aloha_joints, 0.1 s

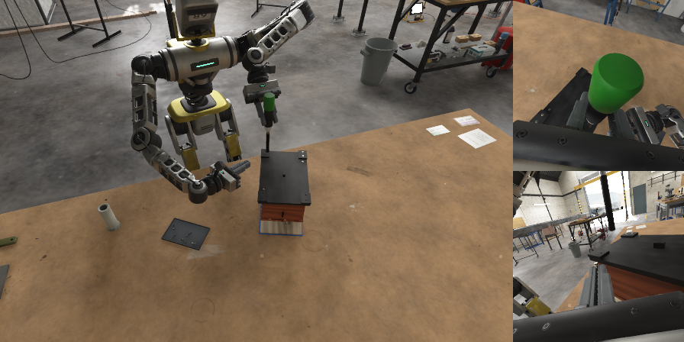R joints 58 21 -58 49 -37 84 -95, 517 -29 195, -26 96 -6, 97 26 0, 2. L joints 131 25 -116 107 -110 57 83, 544 45 378, 78 -13 -61, -17 -99 0, 29. Torso joints 396. Base. Camera 1238 -380 960, -62 34 -71, 48 88 0
[2.292, 0.430, -2.020, 1.865, -1.911, 0.995, 1.441, 0.26, 1.018, 0.374, -1.007, 0.848, -0.648, 1.465, -1.666, 0.02, 0.396, 0.000, 0.000, 0.000]

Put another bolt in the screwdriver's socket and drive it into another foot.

[2.284, 0.309, -1.980, 1.827, -1.899, 1.040, 1.517, 0.00, 1.018, 0.375, -1.007, 0.851, -0.648, 1.463, -1.666, 0.03, 0.396, 0.000, 0.000, 0.000]
